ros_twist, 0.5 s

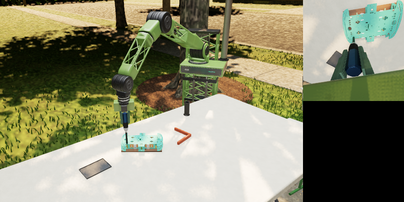R 1039 -200 944, 0 0 -100, -46 89 0, 28. Base. Camera 2141 420 1641, -84 -35 -41, -37 93 -2

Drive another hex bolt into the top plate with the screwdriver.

twist: {linear: {x: -0.002, y: 0.002, z: 0.007}, angular: {x: -0.02, y: -0.01, z: 0.00}}
gripper: {position: 0.015}
cmd_vel: {linear: {x: 0.000, y: 0.000}, angular: {z: 0.000}}
